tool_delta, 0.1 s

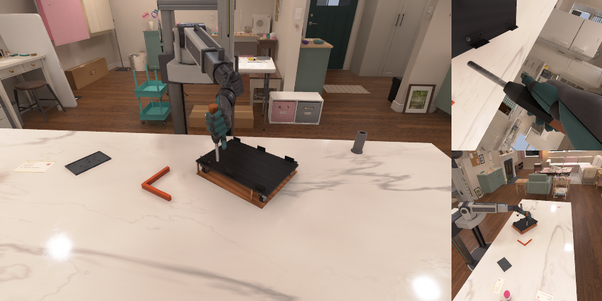R -75 342 664, -81 34 -48, 54 12 -83, 0, tips 66 96 79, 21 40 86, 5 32 79, -11 31 74, -28 38 72. Base. Camera 573, 0 52 86, 100 1 0

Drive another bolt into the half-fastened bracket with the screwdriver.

R495485534494509491500t499499502i500499494m500500493r500500494l500500498
